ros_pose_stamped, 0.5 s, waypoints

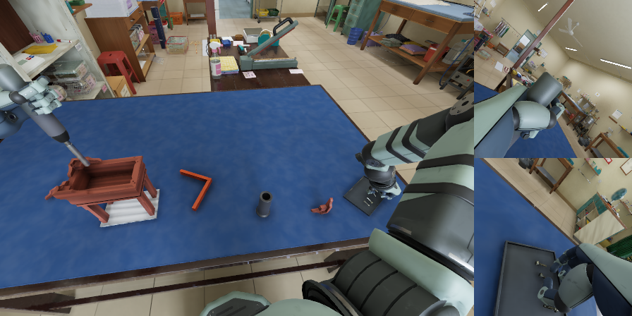R 266 -626 771, 10 -4 -99, -40 -91 0, 4, tips 15 27 91, 15 52 92, 5 37 62, -8 34 55. L 517 137 1195, -24 -97 9, -97 23 -5, 0, tips 30 -55 86, 17 -30 59, 5 -30 58, -8 -26 53. Base. Head -23 48. Camera 127 -31 1360, 62 -26 -74, -38 -92 0
right_pose: {position: {x: 0.2662, y: -0.6263, z: 0.7714}, orientation: {x: 0.977, y: -0.206, z: 0.051, w: 0.012}}
right_gripper: {position: 0.0045}
right_thumb: {thumb_x: 0.0146, thumb_y: 0.0271, thumb_z: 0.0906}
right_index: {index_x: 0.0149, index_y: 0.0518, index_z: 0.0918}
right_middle: {middle_x: 0.0054, middle_y: 0.0365, middle_z: 0.0620}
right_ring: {ring_x: -0.0082, ring_y: 0.0335, ring_z: 0.0554}
left_pose: {position: {x: 0.5166, y: 0.1368, z: 1.1945}, orientation: {x: 0.404, y: -0.542, z: 0.469, w: 0.568}}
left_gripper: {position: 0.0000}
left_thumb: {thumb_x: 0.0301, thumb_y: -0.0548, thumb_z: 0.0857}
left_index: {index_x: 0.0165, index_y: -0.0303, index_z: 0.0590}
left_middle: {middle_x: 0.0047, middle_y: -0.0297, middle_z: 0.0583}
left_ring: {ring_x: -0.0077, ring_y: -0.0265, ring_z: 0.0535}
base: {forward: 0.0000, left: 0.0000, turn_left: 0.000}
head: {pan: -0.394, tilt: 0.837}

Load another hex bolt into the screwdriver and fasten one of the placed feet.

right_pose: {position: {x: 0.2662, y: -0.6260, z: 0.7592}, orientation: {x: 0.978, y: -0.202, z: 0.051, w: 0.012}}
right_gripper: {position: 0.0047}
right_thumb: {thumb_x: 0.0150, thumb_y: 0.0270, thumb_z: 0.0906}
right_index: {index_x: 0.0149, index_y: 0.0516, index_z: 0.0918}
right_middle: {middle_x: 0.0053, middle_y: 0.0365, middle_z: 0.0621}
right_ring: {ring_x: -0.0083, ring_y: 0.0342, ring_z: 0.0551}
left_pose: {position: {x: 0.5164, y: 0.1369, z: 1.1950}, orientation: {x: 0.405, y: -0.543, z: 0.469, w: 0.567}}
left_thumb: {thumb_x: 0.0281, thumb_y: -0.0590, thumb_z: 0.0830}
left_index: {index_x: 0.0185, index_y: -0.0373, index_z: 0.0461}
left_middle: {middle_x: 0.0037, middle_y: -0.0387, middle_z: 0.0473}
left_ring: {ring_x: -0.0086, ring_y: -0.0376, ring_z: 0.0446}
base: {forward: -0.0002, left: 0.0001, turn_left: 0.000}
head: {pan: -0.392, tilt: 0.837}
